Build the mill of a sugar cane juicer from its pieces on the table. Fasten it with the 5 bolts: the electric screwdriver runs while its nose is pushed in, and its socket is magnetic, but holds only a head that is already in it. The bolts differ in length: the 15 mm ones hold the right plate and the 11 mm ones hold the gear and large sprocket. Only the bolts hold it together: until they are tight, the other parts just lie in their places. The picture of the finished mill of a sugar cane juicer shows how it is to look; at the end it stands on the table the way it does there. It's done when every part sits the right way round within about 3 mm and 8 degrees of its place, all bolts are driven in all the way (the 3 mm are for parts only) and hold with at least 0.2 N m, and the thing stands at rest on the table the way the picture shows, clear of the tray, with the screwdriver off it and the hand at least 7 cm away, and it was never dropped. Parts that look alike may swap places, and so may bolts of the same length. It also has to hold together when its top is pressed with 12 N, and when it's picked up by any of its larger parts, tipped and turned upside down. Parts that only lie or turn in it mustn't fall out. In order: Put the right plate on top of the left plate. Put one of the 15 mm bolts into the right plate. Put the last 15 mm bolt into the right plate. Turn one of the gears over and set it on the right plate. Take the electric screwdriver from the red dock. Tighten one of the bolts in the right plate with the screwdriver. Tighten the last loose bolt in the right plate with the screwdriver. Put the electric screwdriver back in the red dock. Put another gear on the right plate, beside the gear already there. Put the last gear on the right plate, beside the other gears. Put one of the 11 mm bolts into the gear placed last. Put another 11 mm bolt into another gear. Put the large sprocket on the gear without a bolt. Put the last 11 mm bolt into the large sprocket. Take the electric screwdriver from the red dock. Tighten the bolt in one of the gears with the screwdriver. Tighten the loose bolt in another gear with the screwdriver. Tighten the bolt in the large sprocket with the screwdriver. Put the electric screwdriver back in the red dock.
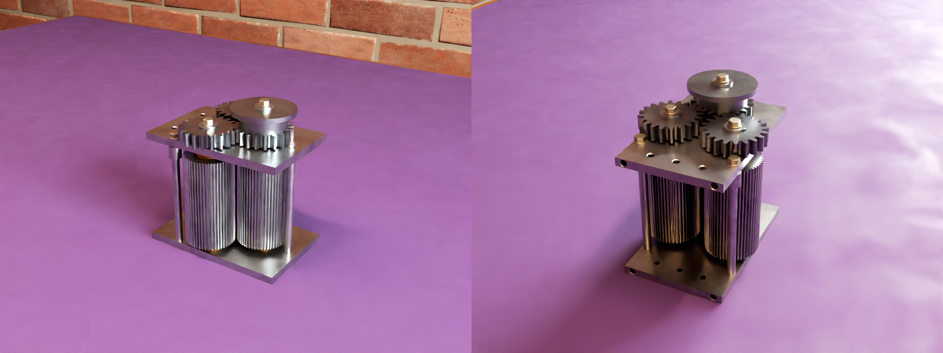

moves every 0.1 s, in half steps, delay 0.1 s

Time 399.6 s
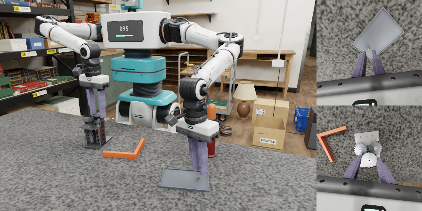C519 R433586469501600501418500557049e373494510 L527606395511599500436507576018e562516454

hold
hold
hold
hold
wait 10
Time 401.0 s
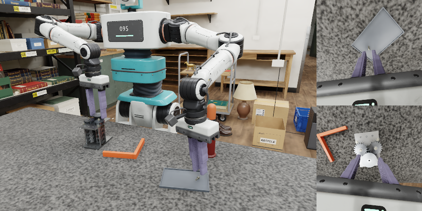C519 R433587469501600501418500557057e373494510 L527606395511599500436507576018e562516454

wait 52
L500500500500500500497
R500488500 L499504498500502504500
R498468501 L500510496499504513500
R486462508 L501518497499504518506
R470470516 L501524497499502513500
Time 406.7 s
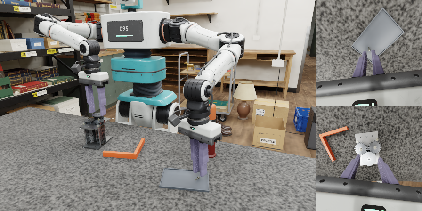C519 R432582469501600501418500557057e373492510 L527608395505600500437503578014e563516455

R448480527 L499522498
R428488540500500500504 L497516499
R417490546 L498508501
R416488549 L501504502501500502486
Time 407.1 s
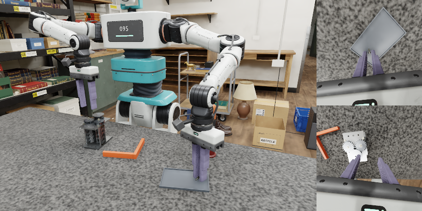C519 R420578476501600500418501557057e363489519 L527612395501600500437501578014e564518455

R416490549
R415492547503500501505 L502502499500500500500
R413494546
R410492545e458496588
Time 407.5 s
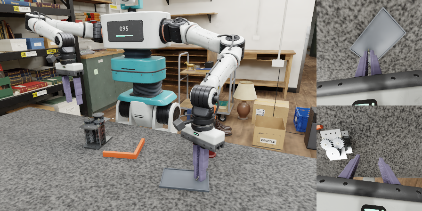C519 R401576486501600500418501557062e350488536 L527612395500600500437500578008e564518455

R408492546
R409492547
R411492547
R415492545500500500503
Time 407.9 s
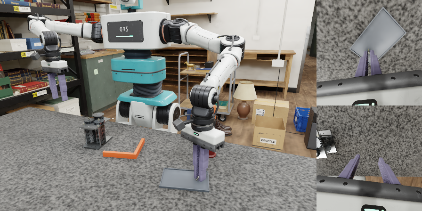C519 R381574497501600501418501557062e341488556 L527612395500600500437500578008e564519456

R430494539
R449496529
R470498516503500501497
hold
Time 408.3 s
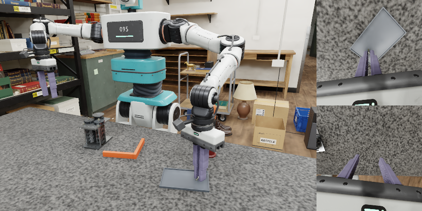C519 R367573505502600500418501557065e339492573 L527612395500600500437500578008e564519456

R500500500501500502500
hold
R500500500501500502505
hold
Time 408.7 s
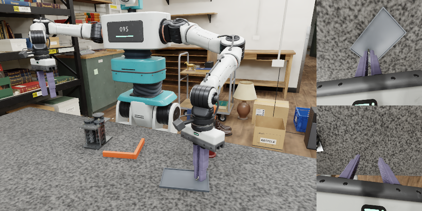C519 R367573505501600501418500557060e338492574 L527612395500600500437500578008e564519456

hold
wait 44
L500492500
L498476501
L488462507503496503500
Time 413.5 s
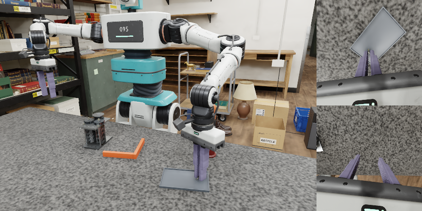C519 R367573505501600501418500557060e339492574 L527611395501600500437500578008e564518456

L475462519509490505500e501482497
L459468532514484507500
L441472547521476509500
R500500500 L430470556526470511500
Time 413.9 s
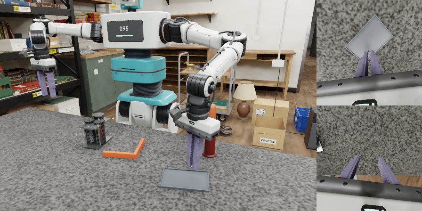C519 R367573505501600501418500557060e339491574 L521603400496600507430492571008e565515456

L423466559529468512500
L421464560530466511500
L421462560532468511500
L423464559535468507500e477500486
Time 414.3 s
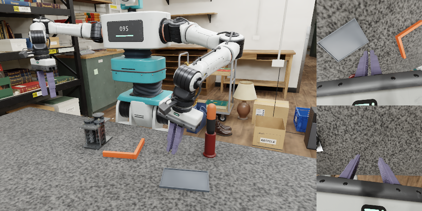C519 R367573505501600501418500557060e339491574 L504596413484595526417473548008e562516454

Re501496502 L422464557535468505500
L419462556535470505500
L417462557536472503500
L419464556538472502500
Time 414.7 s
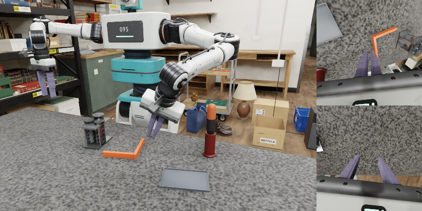C519 R367573505501600501418500557060e339491574 L487588427472585544410461519008e557516451

L422464557539472499500
L424462557540474499500
L422462557540476499500e470510490
L420466558542476496500
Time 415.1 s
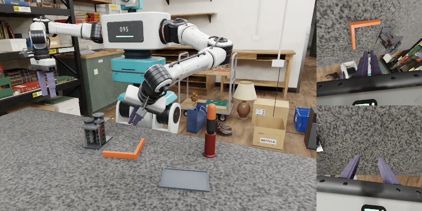C519 R367573505501600501418500557060e339491574 L470580440462570561409461488008e551520449

L421468560541476494500
L423472559543478494500
L423480559545480493500
L421486560545484493500
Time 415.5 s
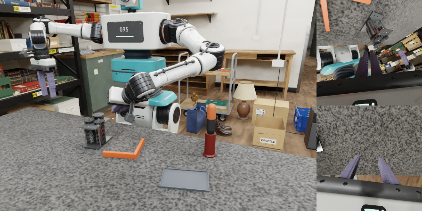C519 R367573505501600501418500557060e339491574 L452573453454550573411474462008e544524447

L420492558545486493500e453532502
L430496550540488492500
L445500540529490492500e466540512
L461506531519494494500
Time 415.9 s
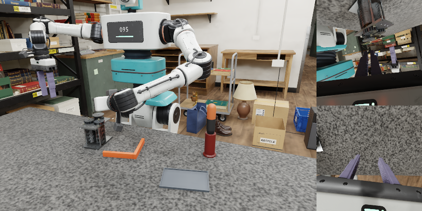C519 R367573505501600501418500557060e339491574 L436571465449529581414494449008e533531448

L475516523510496498500
L485516517504498500500
hold
L501502502
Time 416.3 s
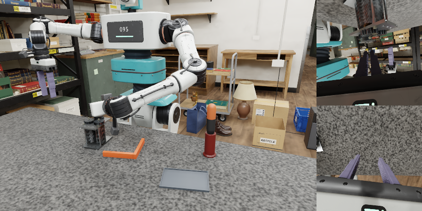C519 R367573505501600501418500557060e339491574 L431574470448524582416500446008e529537450

hold
L500502500
hold
L500500500
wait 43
L501496497497500497500
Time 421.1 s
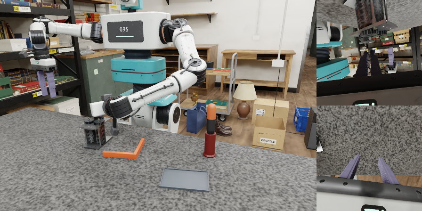C519 R367573505501600501418500557060e339491574 L431574470448524582416499446008e529537450

L505488491487500490500
L508480484476500484500
L514478477466500479500
L517486474460500475500
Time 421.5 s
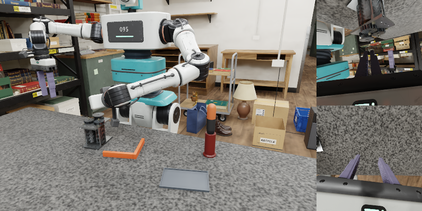C519 R367573505501600501418500557060e339491574 L433571468451539578416500446008e531532448

L520496468456500472500
L521506468458500472500
L522516469461500473500
L519520473467500477500
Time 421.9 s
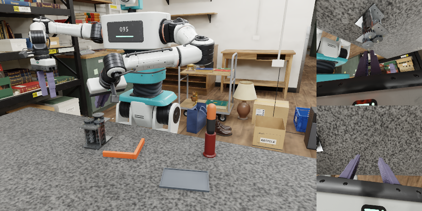C519 R367573505501600501418500557060e339491574 L437571461462570560416500446008e534518444

L513518480474500484500
L508514488483502490500
hold
hold
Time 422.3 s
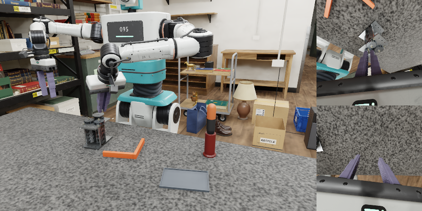C519 R367573505501600501418500557060e339491574 L440574457470583547415500447008e532512443

L500500500
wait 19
L496500506509498505500
L491502515520498511500
L484502524532500521500
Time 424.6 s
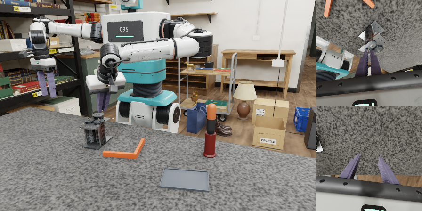C519 R367573505501600501418500557060e339491574 L439574458469581549416500446008e532513443

L479500532542500528500
L476498536548500533500
L476496536550500532500e489566520
L479498532546500529500
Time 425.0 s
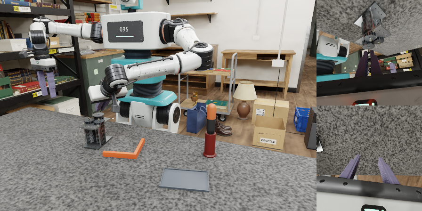C519 R367573505501600501418500557060e339491574 L435574464456556570415500447008e533525446

L482500525536498524500
L490512517523500514500
L495522509512500508500
L497520503
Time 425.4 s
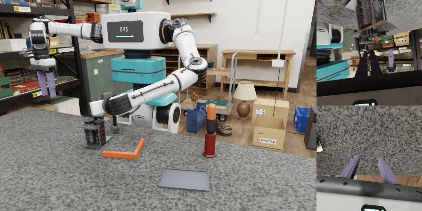C519 R367573505501600501418500557060e339491574 L432575470448527581416500447008e529537450

L500512500
L502506499
L504504499
L502504499
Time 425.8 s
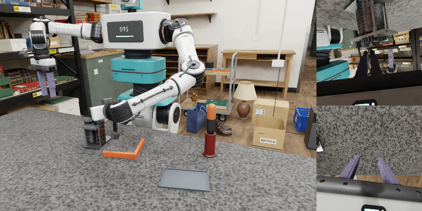C519 R367573505501600501418500557060e339491574 L431578470448524582416499446008e528539451

L501502502
hold
L498502501
L499502498
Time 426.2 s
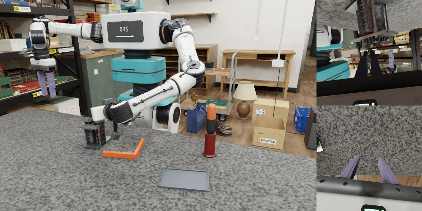C519 R367573505501600501418500557060e339491574 L432578470448525582416500446008e528539451

hold
L501502497
L502502499500500500500
L502504499
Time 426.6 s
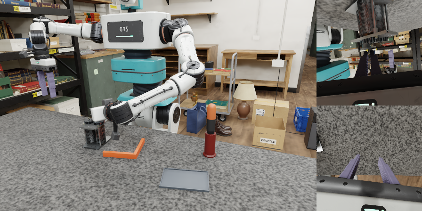C519 R367573505501600501418500557060e339491574 L432579470448524582416500446008e528539451

L500504500
hold
L499502498
hold
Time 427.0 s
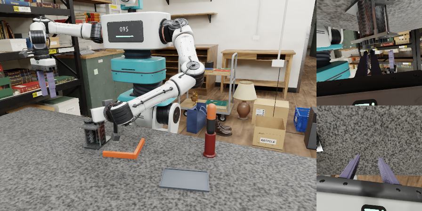C519 R367573505501600501418500557060e339491574 L432579470448524582416500446008e528540451

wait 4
L499500498500500500515
L499500498500500500504
hold
hold
hold
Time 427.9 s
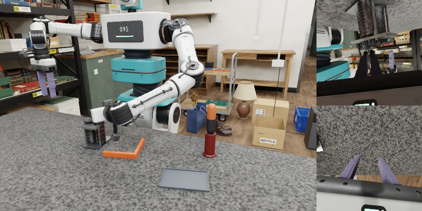C519 R367573505501600501418500557060e339491574 L431579470448524582416500447016e527540451

hold
hold
hold
hold
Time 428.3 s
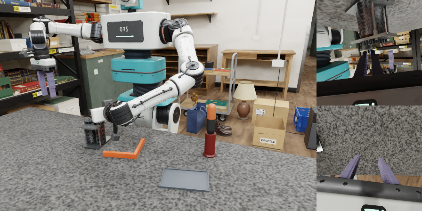C519 R367573505501600501418500557060e339491574 L431579470448524582416500446012e527540451

hold
hold
hold
hold
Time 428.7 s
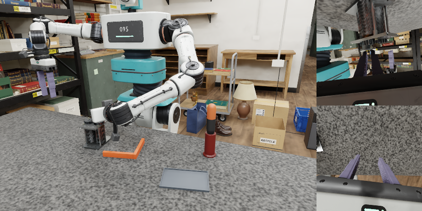C519 R367573505501600501418500557060e339491574 L431579470448524582416500446012e527540451

hold
hold
hold
hold
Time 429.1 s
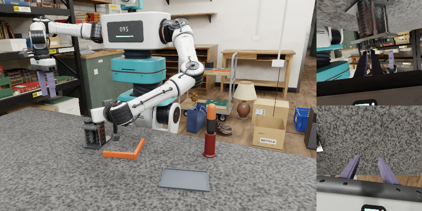C519 R367573505501600501418500557060e339491574 L431579470448524582416500446012e527540451

hold
hold
hold
hold
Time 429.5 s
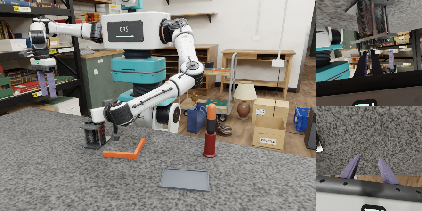C519 R367573505501600501418500557060e339491574 L431579470448524582416500446012e527540451

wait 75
L501494497
L505480491
L514470488499500496504
L529470486494500490500
L545476484486500482514e547452483
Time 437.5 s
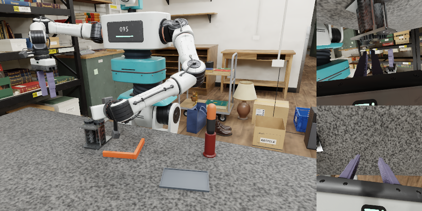C519 R367573505501600501418500557060e339491574 L433576468448525582416500446012e529538450

L562484482481498473500
L578492479475498465511
L591496479471498460500
L598496476468496457511
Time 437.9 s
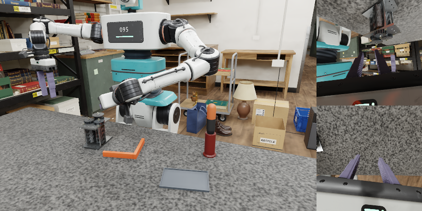C519 R367573505501600501418500557060e339491574 L446572464454546576417509445037e541526447

L603498471465494456500
L604498469465494456507e555438512
L604500469465492456500
L604502469463492457505
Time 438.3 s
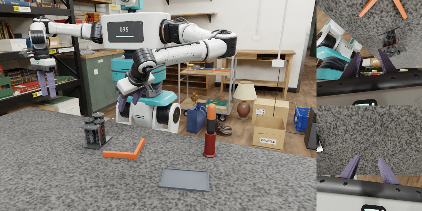C519 R367573505501600501418500557060e339491574 L468571458471576558425519437055e555512449

L604506469462492459500
L604508469462490459500
L605512471460488460500
L606516470460490460500
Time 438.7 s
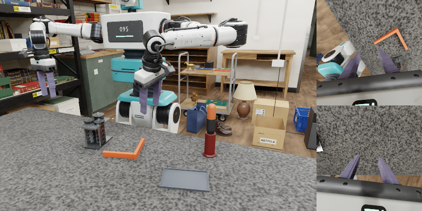C519 R367573505501600501418500557060e339491574 L491572451494595531437521425060e565505454

L608518469459490463500
L606520470460490464505
L597516474461490468500e527496524
L583512475468490474500
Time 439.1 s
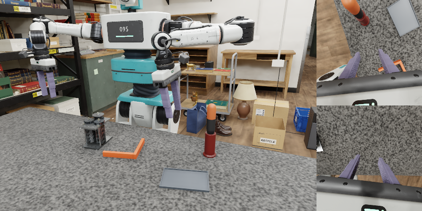C519 R367573505501600501418500557060e339491574 L514576445519598501449511415060e573504460

L565510478477494481500
L551512482487498488497
L542512481493498494500
L531510485
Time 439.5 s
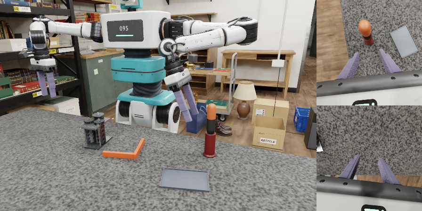C519 R367573505501600501418500557060e339490573 L529578440533593484454501411065e578504465

L512506493499500498507
L502502499
hold
hold
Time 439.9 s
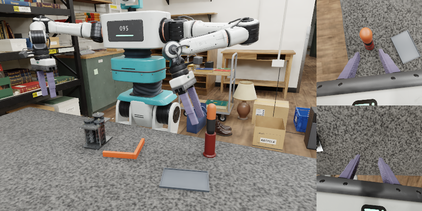C519 R367573505501600501418500557060e339490573 L533580438535592483454501411062e580504467

hold
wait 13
L509502496
L524508486
L537512479500500500495
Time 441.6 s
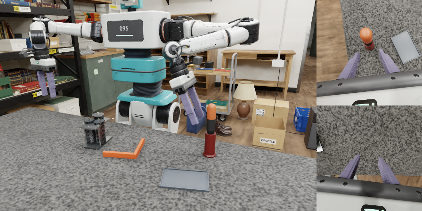C519 R367573505501600501418500557060e339490573 L534580438535592483454501411062e581504467

L543512478
L541510479500500500490
L536508481
L525506488
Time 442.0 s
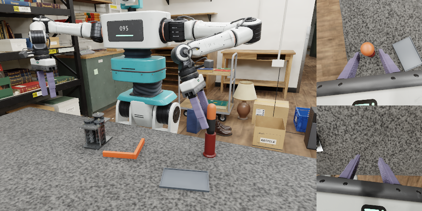C519 R367573505501600501418500557060e339490573 L542583433535592483454501411059e585503473

L512502493
hold
hold
L498500501498500501460
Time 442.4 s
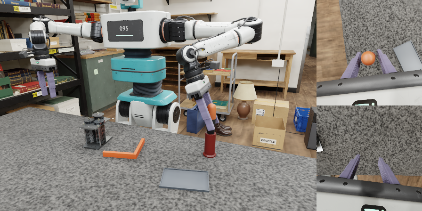C519 R367573505501600501418500557060e339490573 L546583431535592483454501411052e586503475

L498500501498500501460
L501500502500500500460
hold
hold
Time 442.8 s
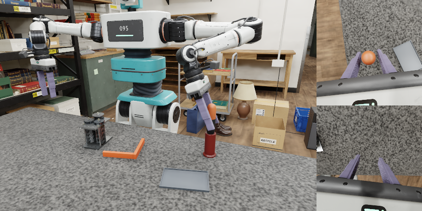C519 R367573505501600501418500557060e339490573 L545583431535592483454501411046e587503475

L500500500500500500464
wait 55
L499496498
L499480498
L497456499
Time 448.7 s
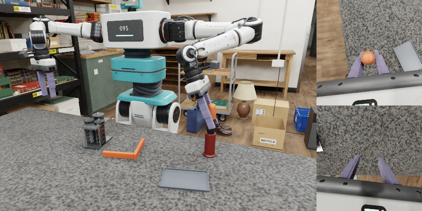C519 R367573505501600501418500557060e339490573 L545583431535592483454501411031e587503475

L498436501
L500424500
L500422500
L497426499
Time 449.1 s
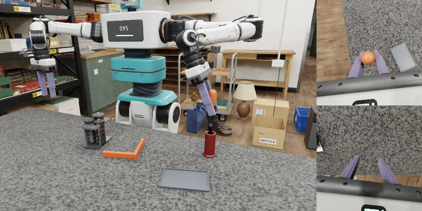C519 R367573505501600501418500557060e339490573 L545569431534592483454500411031e588502477

L487436501502506499500
L474448504503512501500
L451468511503520503500
L429486516506526504500
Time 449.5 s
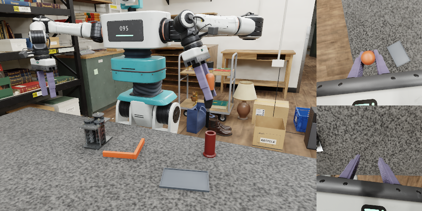C519 R367573505501600501418500557060e339490573 L541556432532593482449501414031e587500475

L411494521506534504500
L401494523507540506500e458488450
Re501500502 L398494524507542506500
L397494522507540506500e444488447
